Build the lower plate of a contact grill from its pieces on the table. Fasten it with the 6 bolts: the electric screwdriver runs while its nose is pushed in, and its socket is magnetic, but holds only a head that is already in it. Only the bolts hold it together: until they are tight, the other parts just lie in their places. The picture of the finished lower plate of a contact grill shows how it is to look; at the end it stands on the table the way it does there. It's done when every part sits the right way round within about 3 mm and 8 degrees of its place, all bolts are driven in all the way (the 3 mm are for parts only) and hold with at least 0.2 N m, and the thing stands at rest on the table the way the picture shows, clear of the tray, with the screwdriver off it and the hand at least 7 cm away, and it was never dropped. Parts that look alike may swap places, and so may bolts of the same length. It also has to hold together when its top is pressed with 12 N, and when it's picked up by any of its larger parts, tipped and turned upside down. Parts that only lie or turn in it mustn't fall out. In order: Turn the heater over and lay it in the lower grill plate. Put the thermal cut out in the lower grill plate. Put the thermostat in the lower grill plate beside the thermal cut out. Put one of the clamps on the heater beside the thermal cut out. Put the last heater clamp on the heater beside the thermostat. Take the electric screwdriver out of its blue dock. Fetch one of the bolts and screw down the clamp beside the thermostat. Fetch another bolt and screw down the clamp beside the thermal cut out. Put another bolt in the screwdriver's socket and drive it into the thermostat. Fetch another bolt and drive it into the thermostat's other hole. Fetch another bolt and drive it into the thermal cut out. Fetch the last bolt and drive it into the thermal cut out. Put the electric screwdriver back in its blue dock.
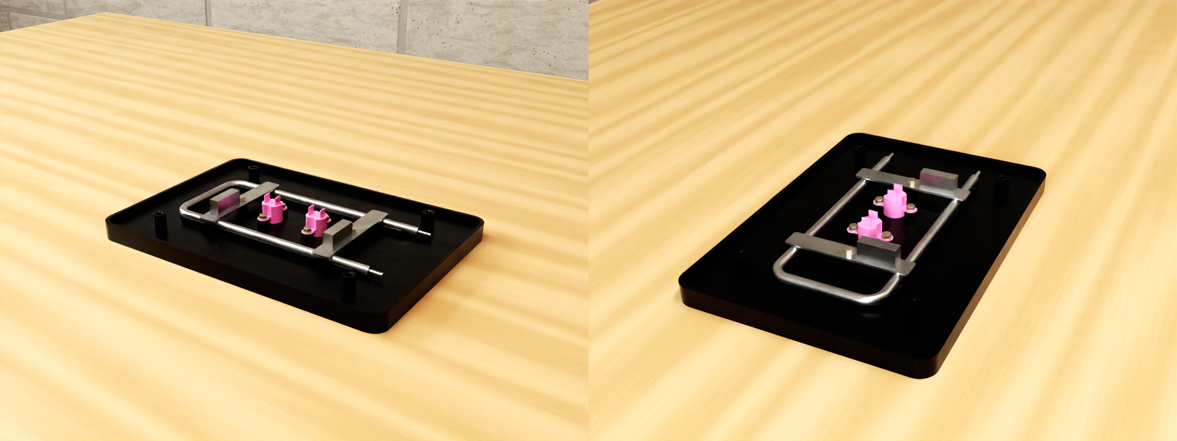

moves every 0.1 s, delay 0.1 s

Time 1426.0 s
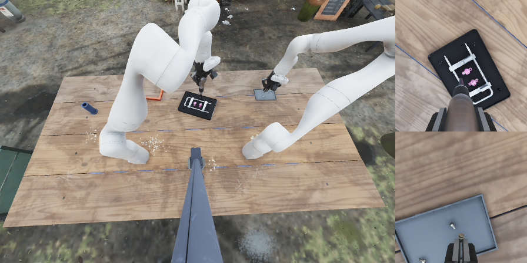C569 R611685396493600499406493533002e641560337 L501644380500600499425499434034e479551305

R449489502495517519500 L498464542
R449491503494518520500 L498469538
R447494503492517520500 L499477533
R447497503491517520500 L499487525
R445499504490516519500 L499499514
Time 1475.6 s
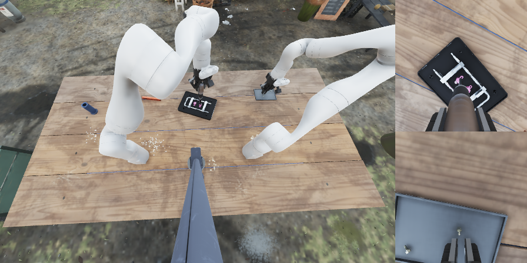C569 R614692395500600500402500480008e647568339 L500648370500600499413499450034e476547298

hold
hold
hold
hold
hold
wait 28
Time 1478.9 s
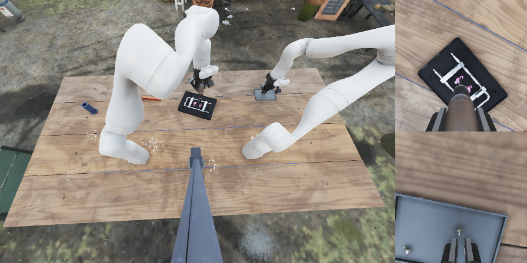C569 R614692395500600500402500480008e647568339 L500648370500600499413499450034e476547298

hold
hold
hold
hold
hold
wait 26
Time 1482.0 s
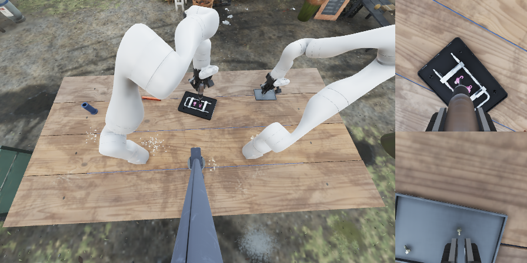C569 R614692395500600500402500480008e647568339 L500648370500600499413499450034e476547298

hold
hold
hold
hold
hold
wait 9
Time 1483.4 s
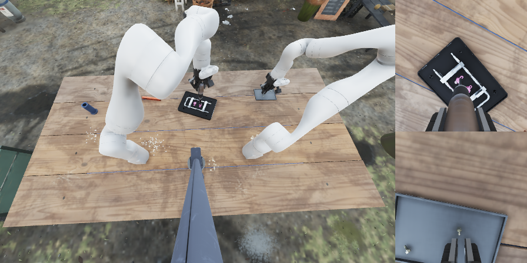C569 R614692395500600500402500480008e647568339 L500648370500600499413499450034e476547298

hold
hold
hold
hold
hold
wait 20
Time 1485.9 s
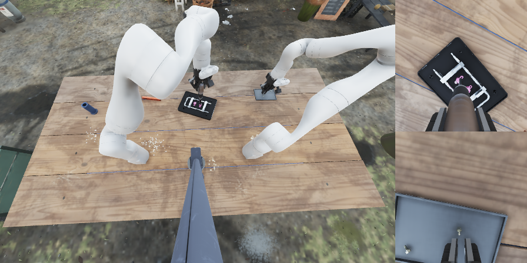C569 R614692395500600500402500480008e647568339 L500648370500600499413499450034e476547298

hold
hold
hold
hold
hold
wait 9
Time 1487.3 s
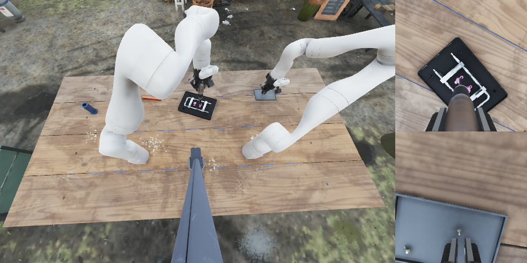C569 R614692395500600500402500480008e647568339 L500648370500600499413499450034e476547298

hold
hold
hold
hold
hold
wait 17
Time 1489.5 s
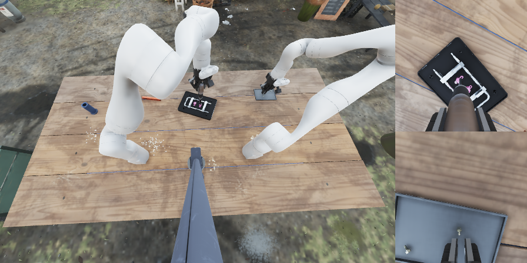C569 R614692395500600500402500480008e647568339 L500648370500600499413499450034e476547298

hold
hold
hold
hold
hold
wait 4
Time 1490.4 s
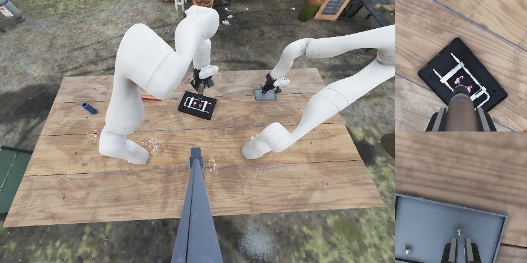C569 R614692395500600500402500480008e647568339 L500648370500600499413499450034e476547298

hold
hold
hold
hold
hold
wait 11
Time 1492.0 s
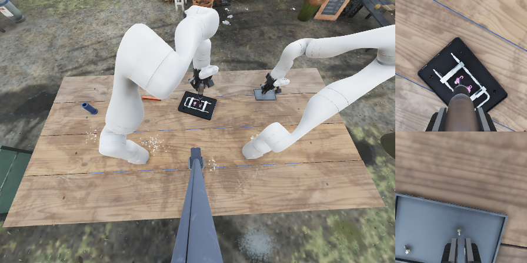C569 R614692395500600500402500480008e647568339 L500648370500600499413499450034e476547298

hold
hold
hold
hold
hold
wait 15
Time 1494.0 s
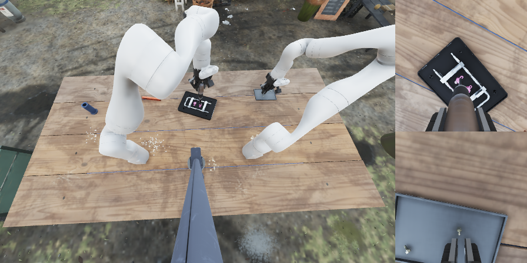C569 R614692395500600500402500480008e647568339 L500648370500600499413499450034e476547298

hold
hold
hold
hold
hold
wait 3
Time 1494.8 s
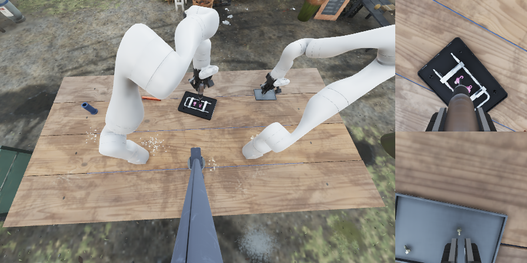C569 R614692395500600500402500480008e647568339 L500648370500600499413499450034e476547298

hold
hold
hold
hold
hold
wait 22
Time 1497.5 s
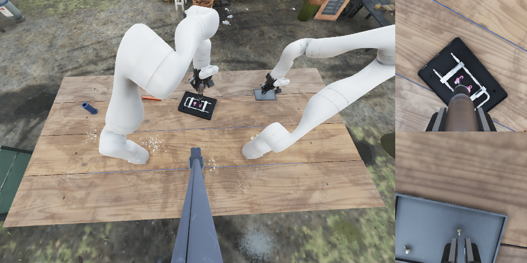C569 R614692395500600500402500480008e647568339 L500648370500600499413499450034e476547298

hold
hold
hold
hold
hold
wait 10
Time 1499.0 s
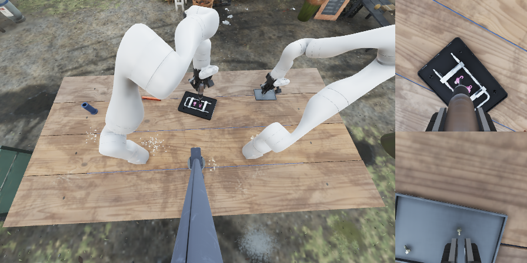C569 R614692395500600500402500480008e647568339 L500648370500600499413499450034e476547298

hold
hold
hold
hold
hold
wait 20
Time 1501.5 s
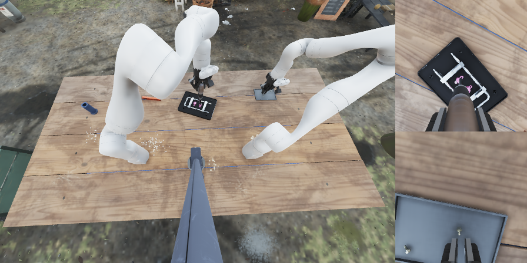C569 R614692395500600500402500480008e647568339 L500648370500600499413499450034e476547298

hold
hold
hold
hold
hold
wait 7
